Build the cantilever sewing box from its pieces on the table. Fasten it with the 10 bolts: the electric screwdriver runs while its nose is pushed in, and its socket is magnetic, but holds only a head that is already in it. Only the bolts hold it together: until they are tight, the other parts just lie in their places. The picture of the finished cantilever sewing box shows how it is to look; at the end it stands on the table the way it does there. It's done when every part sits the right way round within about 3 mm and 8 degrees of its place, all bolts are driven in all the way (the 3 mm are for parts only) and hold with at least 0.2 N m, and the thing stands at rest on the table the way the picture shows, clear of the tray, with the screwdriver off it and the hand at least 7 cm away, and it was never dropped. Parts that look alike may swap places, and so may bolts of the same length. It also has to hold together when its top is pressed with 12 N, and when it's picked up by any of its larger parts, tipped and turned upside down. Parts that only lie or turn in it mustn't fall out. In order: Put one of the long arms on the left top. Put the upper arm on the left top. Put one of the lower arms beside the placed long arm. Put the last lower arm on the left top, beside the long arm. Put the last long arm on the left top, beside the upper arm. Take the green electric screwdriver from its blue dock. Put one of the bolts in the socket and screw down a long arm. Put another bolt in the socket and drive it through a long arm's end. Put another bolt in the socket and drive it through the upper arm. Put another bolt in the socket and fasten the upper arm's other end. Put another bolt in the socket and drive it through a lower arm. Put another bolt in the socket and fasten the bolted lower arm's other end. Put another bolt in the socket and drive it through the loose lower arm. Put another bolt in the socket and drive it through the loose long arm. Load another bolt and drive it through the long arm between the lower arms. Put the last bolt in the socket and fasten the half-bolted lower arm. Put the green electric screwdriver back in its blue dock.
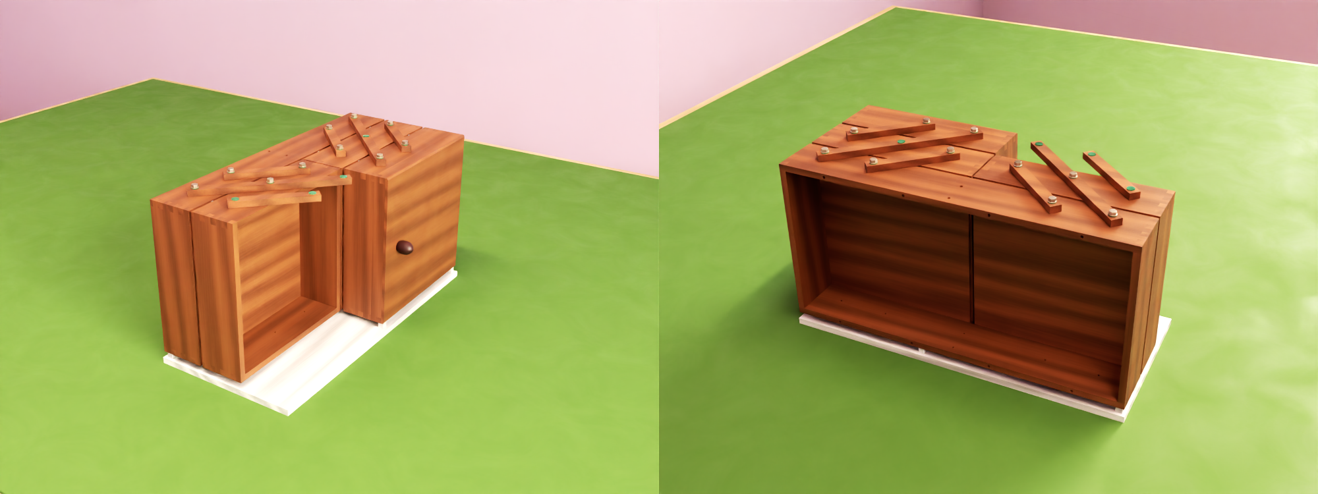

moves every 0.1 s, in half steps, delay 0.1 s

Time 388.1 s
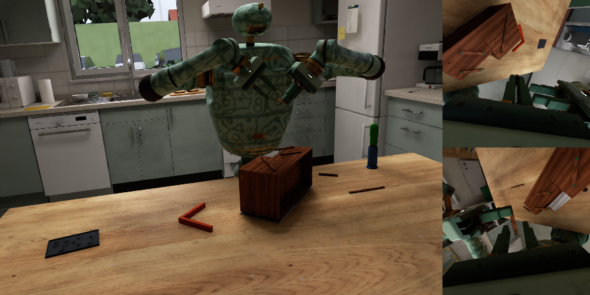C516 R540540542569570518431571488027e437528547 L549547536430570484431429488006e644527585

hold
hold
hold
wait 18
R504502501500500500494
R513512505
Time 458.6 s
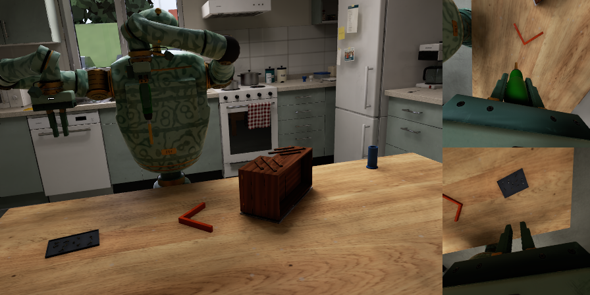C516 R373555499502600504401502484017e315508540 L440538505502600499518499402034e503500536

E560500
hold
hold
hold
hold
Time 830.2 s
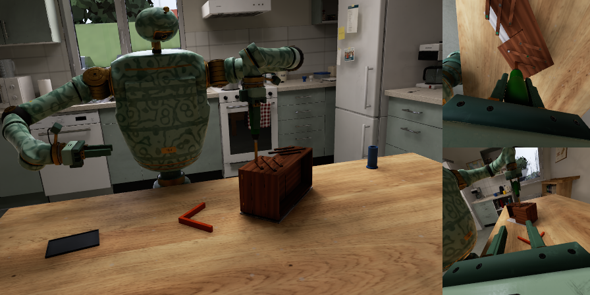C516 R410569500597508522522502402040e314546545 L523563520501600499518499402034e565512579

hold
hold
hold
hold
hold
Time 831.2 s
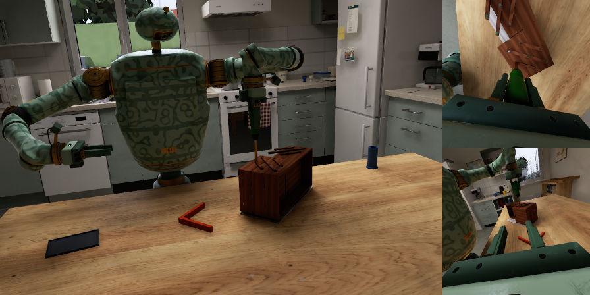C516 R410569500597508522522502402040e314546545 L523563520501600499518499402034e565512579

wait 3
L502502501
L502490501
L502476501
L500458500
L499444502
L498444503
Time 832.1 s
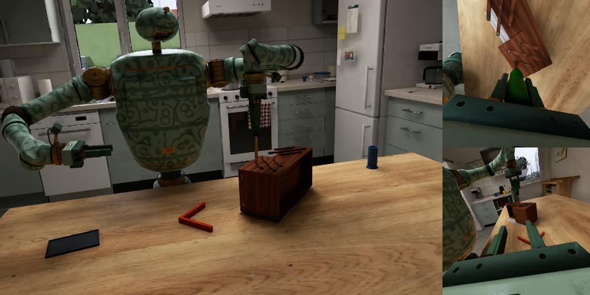C516 R410569500597508522522502402040e314546545 L523559519501600499518499402034e565510579

L499456502
L500476500
hold
L500498503
hold
hold
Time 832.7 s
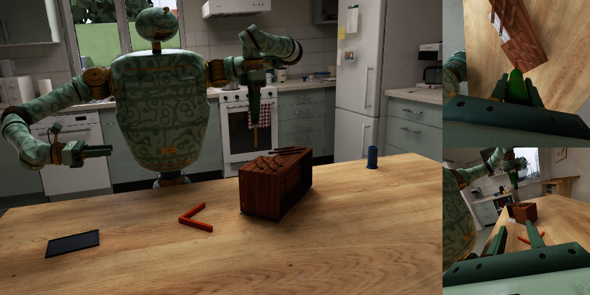C516 R410569500597508522522502402040e314546545 L523550520501600499518499402034e564506579

hold
hold
B500503500
B500512500
B500525500
B500538500
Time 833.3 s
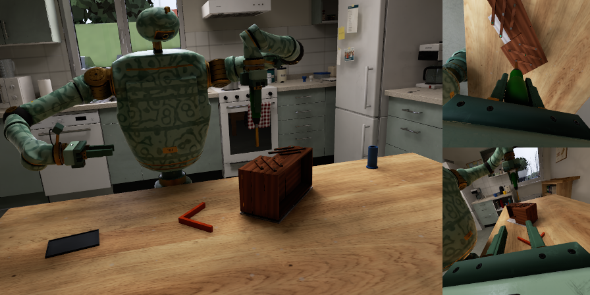C516 R412569500597508522522502402040e316546546 L526550520501600499518499402034e566506579

B500546500
B500551500
B500552500
B500548500
B500542500
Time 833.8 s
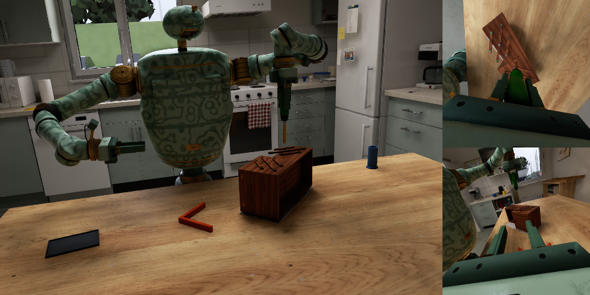C516 R437569505597508522522502402040e338546550 L551550525501600499518499402034e589506584

B500530500
B500516500
hold
hold
hold
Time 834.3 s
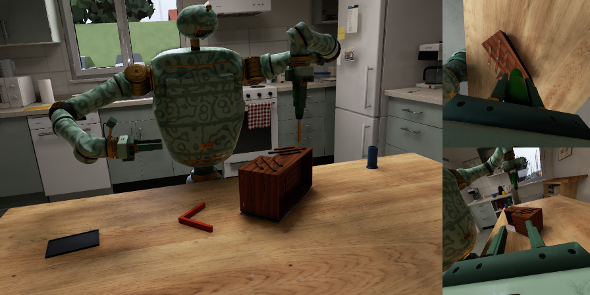C516 R448569508597508522522502402040e351546553 L561550527501600499518499402034e602506587

hold
hold
hold
hold
hold
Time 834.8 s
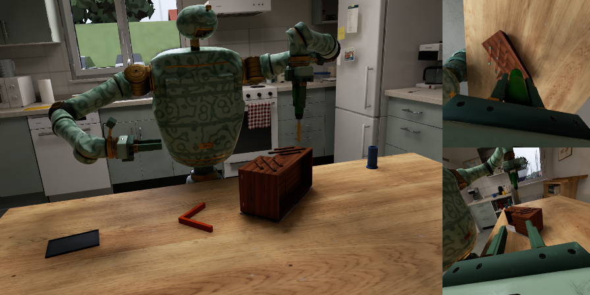C516 R447569508597508522522502402040e351546553 L561550527501600499518499402034e602506587

hold
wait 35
L505498506
L528502523500498500500
L556508542500496500500
L577512557500494500500
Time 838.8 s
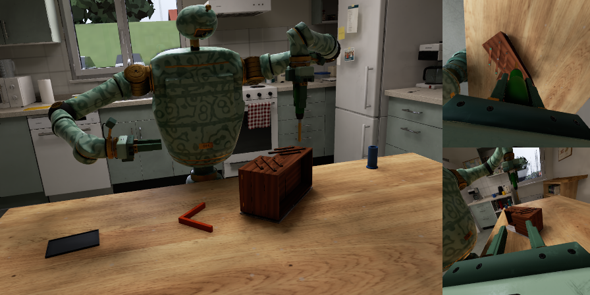C516 R447569507597508522522502402040e351546553 L563551529501600499519499402034e603507589

L585514563500494500500
L584516565500494500500
L581516565501492498500
L584516565501492498500
L588516563501494498500
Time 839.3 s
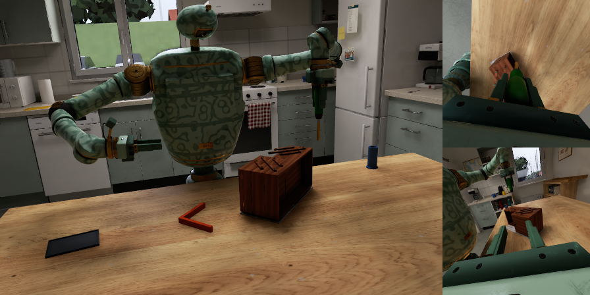C516 R447569508597508522522502402040e351546553 L584555544501600498524498403034e610514611

L588516563503494500500
L585514563503494500500
L585514563500492500500
L584516562
L584518562501494498500
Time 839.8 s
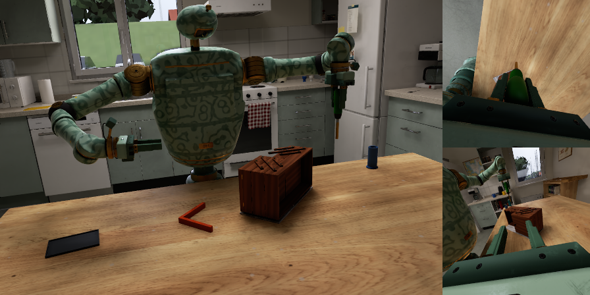C516 R447569508597508522522502402040e351546553 L606560561501600499530499405034e610523631

L584518565501492498500
L586516566501492498500e486522542
L586514566501494498500
L587512564501494498500
L588510565501494498500e491486528
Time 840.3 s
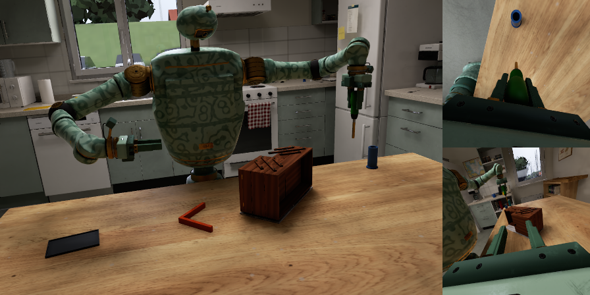C516 R448569508597508522522502402040e351547553 L628565577501600499535499407034e606529643

L587510564500494500500
L586512561498492499500
L583520556500492497500
L571526548
L543536529501496498500
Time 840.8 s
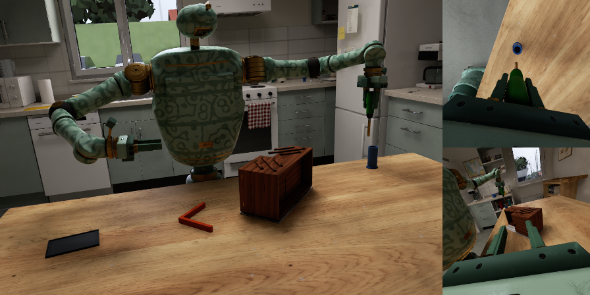C516 R448569508597508522522502402040e352546553 L651569593501600499541499409034e605527648

L519538511
L504524501
hold
hold
hold
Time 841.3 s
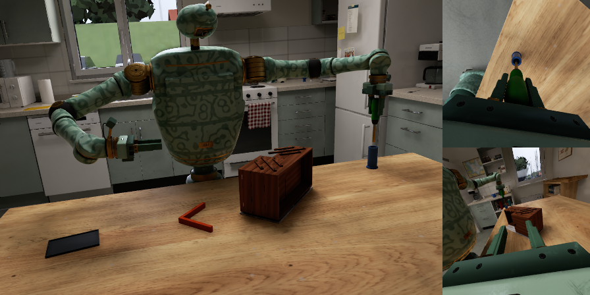C516 R448569508597508522522502402040e352546553 L656576597501600499543499410034e605527647

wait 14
L499500502
L500518500
L498538499
L500550497
L500556500
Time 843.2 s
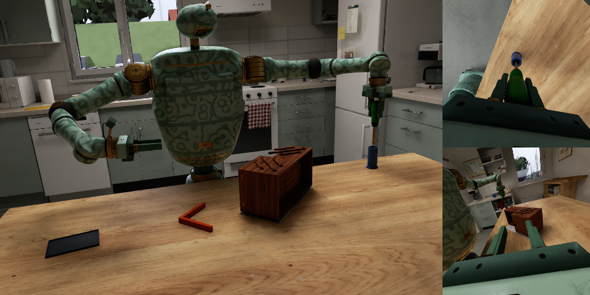C516 R448569508597508522522502402040e352546553 L656580597501600499543499410034e605528647

L500558500
L499560502
L497556500
L497550500e501514496
L499534502
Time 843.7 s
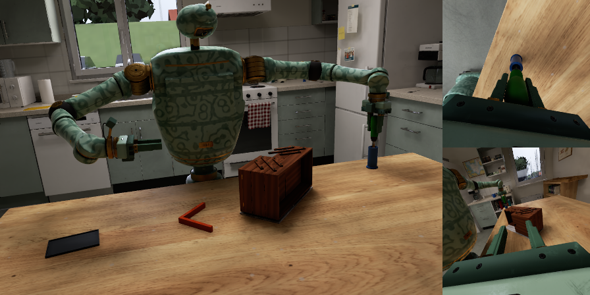C516 R448569508597508522522502402040e352546553 L656596597501600499543499410034e605530647

L499522502
L502514501
L502514501
hold
hold
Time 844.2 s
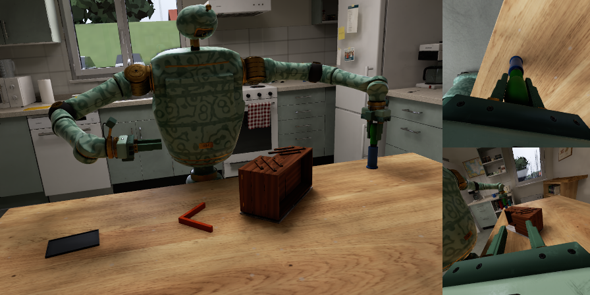C516 R448569508597508522522502402040e351546553 L656603597501600499543499410034e605532645

L500498500
hold
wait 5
L500500500500500500523
hold
hold
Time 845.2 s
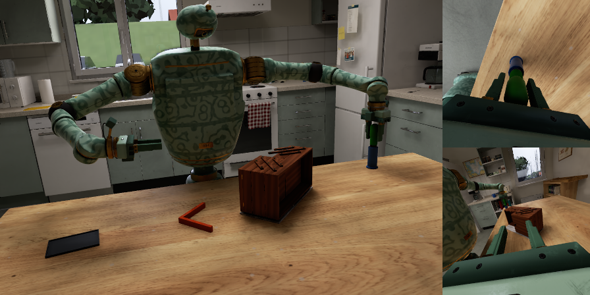C516 R447569508597508522522502402040e351546553 L656604597501600499543499410057e605532645

hold
L499494502
L502478501
L502458501
L500438500
L499428502
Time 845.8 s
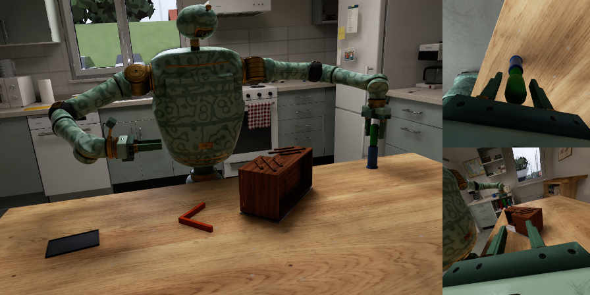C516 R448569508597508522522502402040e351546553 L657599597501600499543499410057e605531646

L499426502e497494508
L497428500500500500500
L497442500
L497458500
L500480500
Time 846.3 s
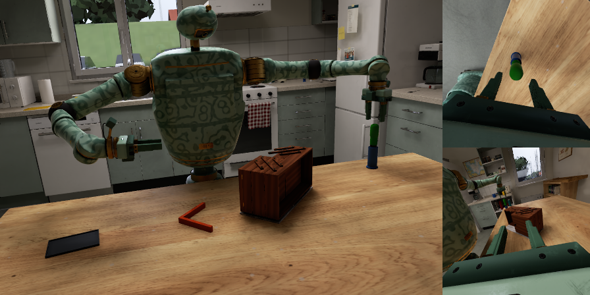C516 R448569508597508522522502402040e351547553 L656582597502600499543498410057e604528648

L500494500
hold
hold
hold
hold
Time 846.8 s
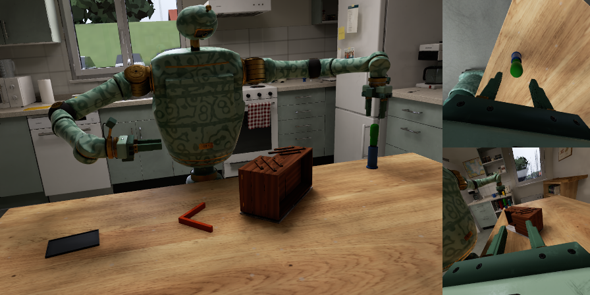C516 R447569508597508522522502402040e351547553 L656579597501600499543499410057e605527648

hold
hold
hold
hold
hold
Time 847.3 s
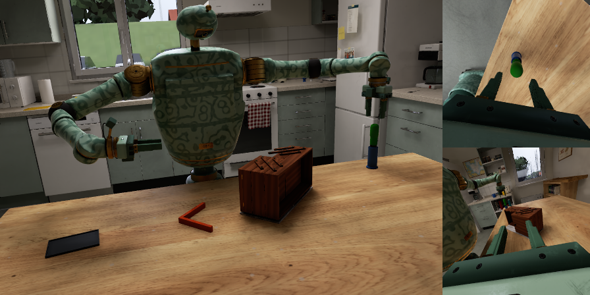C516 R447569508597508522522502402040e351547553 L656579597501600499543499410057e605527648

done
